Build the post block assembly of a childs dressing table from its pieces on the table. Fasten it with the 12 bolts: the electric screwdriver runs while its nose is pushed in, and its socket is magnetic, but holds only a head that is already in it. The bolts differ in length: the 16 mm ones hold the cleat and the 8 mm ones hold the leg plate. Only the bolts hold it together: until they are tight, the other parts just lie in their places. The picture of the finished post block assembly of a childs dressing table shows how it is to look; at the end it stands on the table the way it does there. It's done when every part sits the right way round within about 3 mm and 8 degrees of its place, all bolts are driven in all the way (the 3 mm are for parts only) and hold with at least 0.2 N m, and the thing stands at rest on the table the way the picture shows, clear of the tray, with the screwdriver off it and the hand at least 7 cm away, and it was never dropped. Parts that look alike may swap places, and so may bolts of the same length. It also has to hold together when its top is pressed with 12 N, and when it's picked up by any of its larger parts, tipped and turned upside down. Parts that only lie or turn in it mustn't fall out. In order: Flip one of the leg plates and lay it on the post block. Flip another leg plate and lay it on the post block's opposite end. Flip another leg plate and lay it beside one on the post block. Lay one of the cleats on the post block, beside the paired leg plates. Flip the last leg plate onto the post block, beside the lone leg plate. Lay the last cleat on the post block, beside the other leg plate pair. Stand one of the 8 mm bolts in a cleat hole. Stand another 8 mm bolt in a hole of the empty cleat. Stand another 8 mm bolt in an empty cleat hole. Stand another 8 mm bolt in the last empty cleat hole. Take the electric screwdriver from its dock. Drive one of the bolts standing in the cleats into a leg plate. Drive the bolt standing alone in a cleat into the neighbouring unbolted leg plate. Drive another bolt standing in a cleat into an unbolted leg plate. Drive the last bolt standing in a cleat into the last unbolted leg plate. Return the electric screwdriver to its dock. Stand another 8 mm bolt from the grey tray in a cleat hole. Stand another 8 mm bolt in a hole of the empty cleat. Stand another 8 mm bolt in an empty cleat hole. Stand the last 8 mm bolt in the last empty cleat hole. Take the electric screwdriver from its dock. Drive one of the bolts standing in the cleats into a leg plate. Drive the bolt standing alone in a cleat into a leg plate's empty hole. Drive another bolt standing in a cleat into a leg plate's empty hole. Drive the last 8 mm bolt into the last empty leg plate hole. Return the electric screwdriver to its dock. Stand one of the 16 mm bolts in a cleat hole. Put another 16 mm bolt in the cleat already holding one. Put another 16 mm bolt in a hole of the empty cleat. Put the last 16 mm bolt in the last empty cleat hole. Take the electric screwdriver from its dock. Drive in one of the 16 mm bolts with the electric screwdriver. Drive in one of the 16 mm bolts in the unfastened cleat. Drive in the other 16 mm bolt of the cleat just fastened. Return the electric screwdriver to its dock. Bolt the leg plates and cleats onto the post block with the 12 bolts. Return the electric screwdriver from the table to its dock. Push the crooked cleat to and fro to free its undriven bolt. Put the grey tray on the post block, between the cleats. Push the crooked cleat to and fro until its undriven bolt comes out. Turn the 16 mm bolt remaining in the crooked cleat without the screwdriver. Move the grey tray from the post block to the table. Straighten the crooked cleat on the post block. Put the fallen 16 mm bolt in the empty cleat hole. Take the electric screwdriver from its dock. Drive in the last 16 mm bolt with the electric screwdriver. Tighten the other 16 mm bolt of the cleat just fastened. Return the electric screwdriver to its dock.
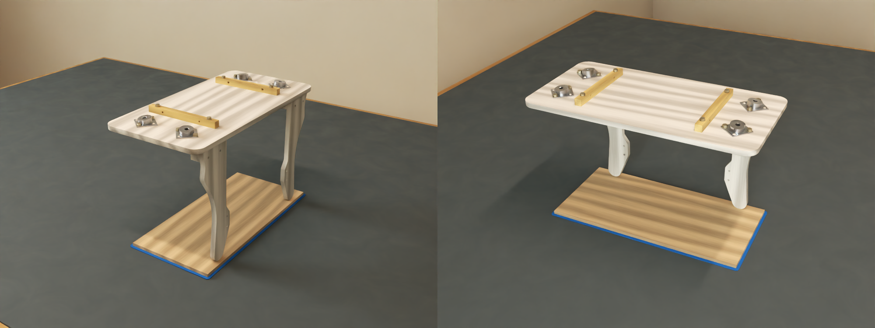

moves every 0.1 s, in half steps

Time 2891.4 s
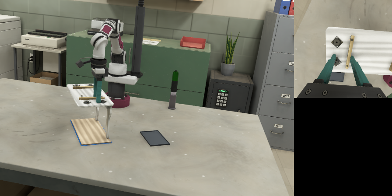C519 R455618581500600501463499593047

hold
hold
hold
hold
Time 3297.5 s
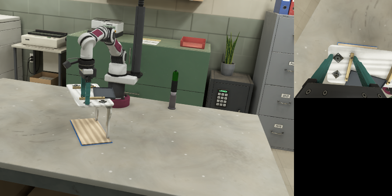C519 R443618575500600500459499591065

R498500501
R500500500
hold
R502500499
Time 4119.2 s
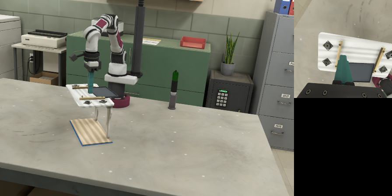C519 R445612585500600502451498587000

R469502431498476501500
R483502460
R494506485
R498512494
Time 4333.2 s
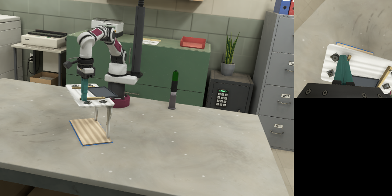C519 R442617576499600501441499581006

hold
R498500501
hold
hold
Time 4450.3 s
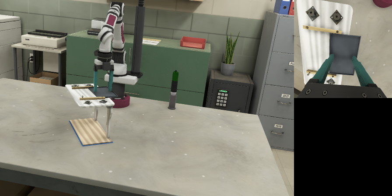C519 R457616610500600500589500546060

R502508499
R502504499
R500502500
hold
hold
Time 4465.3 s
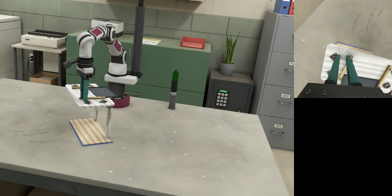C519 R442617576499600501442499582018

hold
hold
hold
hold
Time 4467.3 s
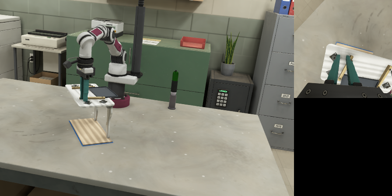C519 R442617576499600501442499582019

hold
hold
hold
hold
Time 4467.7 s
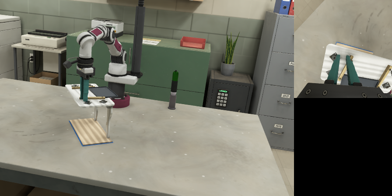C519 R442617576499600501442499581019

hold
hold
hold
hold
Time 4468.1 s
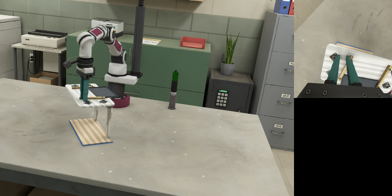C519 R442617576499600501442499581019

hold
R502502499
R500500500
hold
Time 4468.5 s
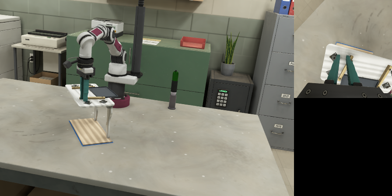C519 R442617576499600501442499582019

hold
hold
hold
hold
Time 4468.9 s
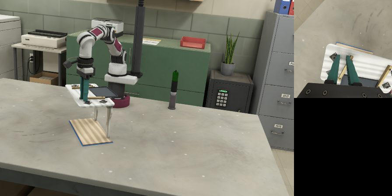C519 R442617576499600501442499582019

hold
hold
hold
hold
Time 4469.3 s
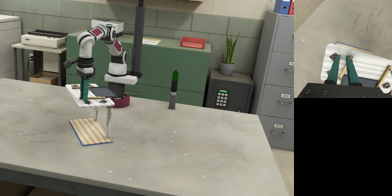C519 R442617576499600501442499582019

hold
hold
hold
hold
hold
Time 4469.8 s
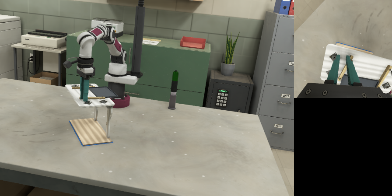C519 R442617576499600501442499581019

hold
hold
hold
hold
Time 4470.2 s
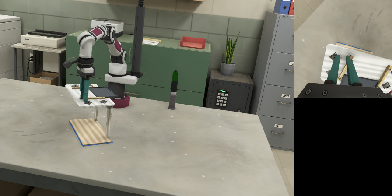C519 R442617576499600501442499581019

hold
hold
hold
hold
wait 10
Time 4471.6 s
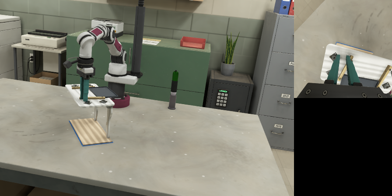C519 R442617576499600501442499581019

hold
hold
hold
hold
hold
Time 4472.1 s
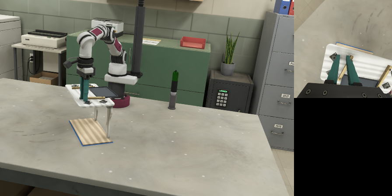C519 R442617576499600501442499581019

hold
hold
hold
hold
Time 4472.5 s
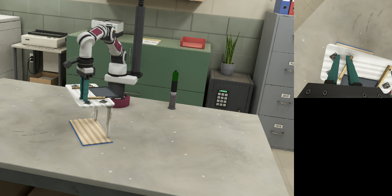C519 R442617576499600501442499581019

hold
hold
hold
hold
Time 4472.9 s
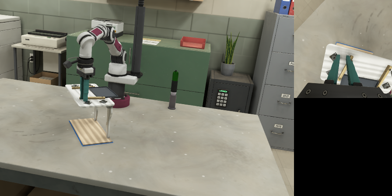C519 R442617576499600501442499581019

hold
hold
hold
hold
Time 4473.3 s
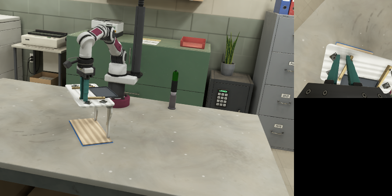C519 R442617576499600501442499581019

hold
hold
hold
hold
R500500500500498500490
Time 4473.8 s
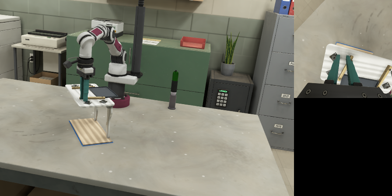C519 R442617576499600501442499581019

hold
hold
hold
R500498500
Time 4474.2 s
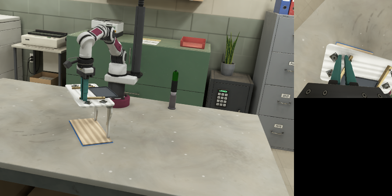C519 R442617576499600501441499581009

R500490500
R500484500
R500480500
R500482500500506500500
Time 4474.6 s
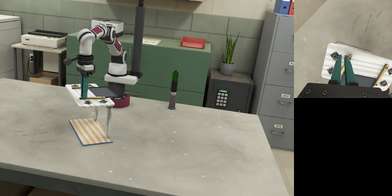C519 R442614576499600501441499581009

R498490501500522500500
R503498500500532500500
R509500496500524500500
R514500492500510500540
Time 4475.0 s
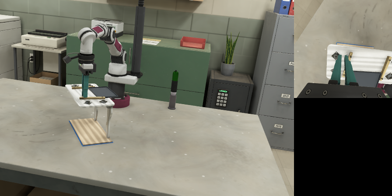C519 R443613576499600501456499590009

R511500494500502500540
R503500498500498500540
R500500500500498500540
R500500500500500500538
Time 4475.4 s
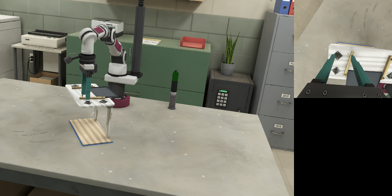C519 R443613575499600501456499590060

hold
hold
hold
R500502500
R502510499
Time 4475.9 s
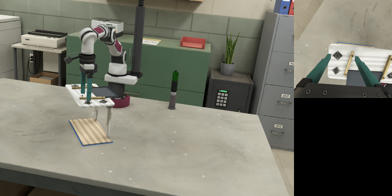C519 R444613575499600501456499590080

R502518499
R500520500
R500518500
R500514500
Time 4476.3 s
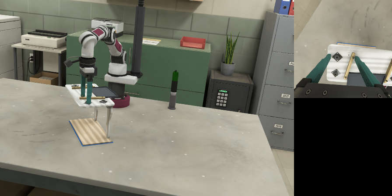C519 R444616575499600501456499590080

R502508499
R502504499
hold
hold
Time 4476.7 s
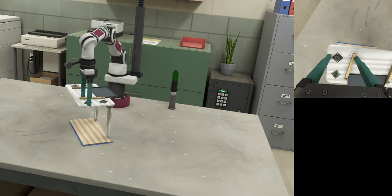C519 R444618575499600501456499590080

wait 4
R500500500500500500492
hold
hold
hold
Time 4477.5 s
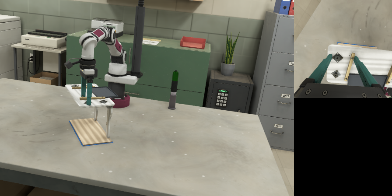C519 R444618575499600501456499590072

R498500501502500499483
hold
R498500501
hold
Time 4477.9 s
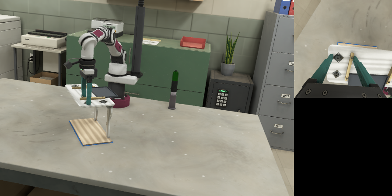C519 R444618575500600501456499590065

R497500500
R499502498
hold
hold
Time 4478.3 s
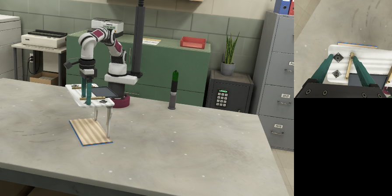C519 R444618574500600501456499590065

hold
hold
hold
hold
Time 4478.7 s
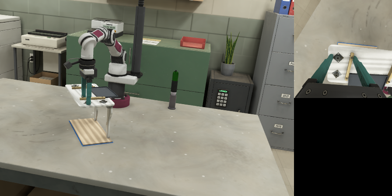C519 R444618574500600501456499590065

hold
hold
hold
R500500497
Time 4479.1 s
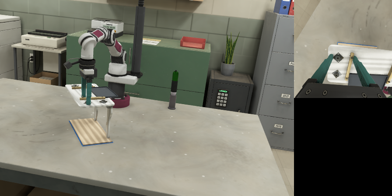C519 R444618574500600501456499590065

hold
R500500497500498503514
R500500497500498503511
hold
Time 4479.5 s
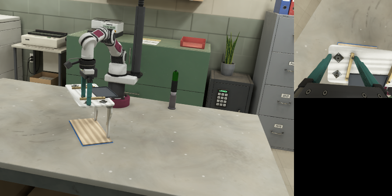C519 R444618574499600501456499590079

R500502500
hold
R500492500
R499482498
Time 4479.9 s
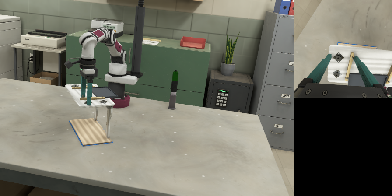C519 R444617574499600501456499590076

R500478500
R500478500500502500500
R500482500500532500500
R500492500500576500484
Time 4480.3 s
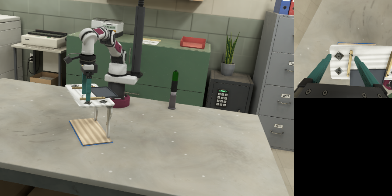C519 R444613574499600501464499593076

R500498500500604500500
R500500503500610500500
R498502501500612500500
R501500502500612500500
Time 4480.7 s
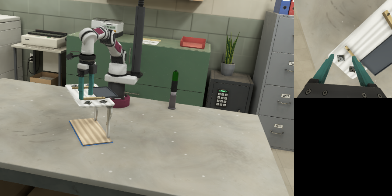C519 R444613574499600501539499592060

R508498521500586500500
R522498553500550500500
R532500576500530500500
R532500586500524500500
